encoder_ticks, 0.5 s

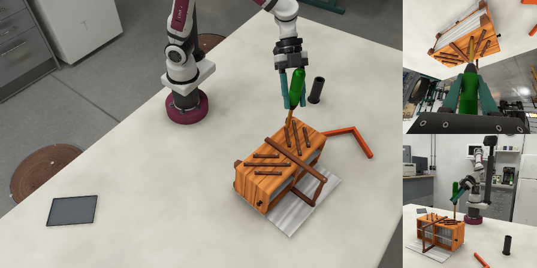R joints -20 8 113 -66 58 79, 425 7 285, 50 -44 -75, 68 73 2, 33. Camera 645 -603 921, -44 45 -78, 77 64 -6
1815,2134,3336,1296,2709,2951,33

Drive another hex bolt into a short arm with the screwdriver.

1814,2141,3340,1280,2713,2960,1
